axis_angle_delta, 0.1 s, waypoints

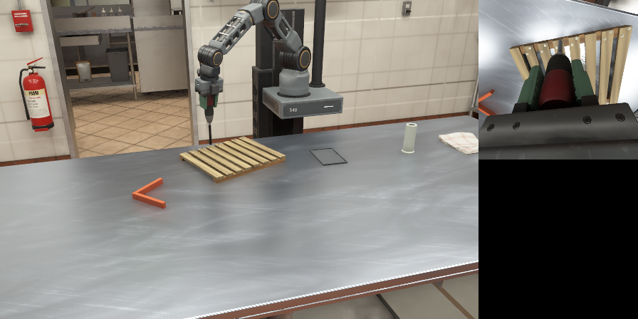R 319 -455 197, -14 -6 -99, -36 93 -1, 35. Base. Camera 1879 -716 638, -89 22 -40, 25 97 -2

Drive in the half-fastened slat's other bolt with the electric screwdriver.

position: 0.0 0.0 -0.4; rotation: -0.80 -0.59 -0.13 0.3; gripper: 2.6
base: 0.1 0.0 0.0
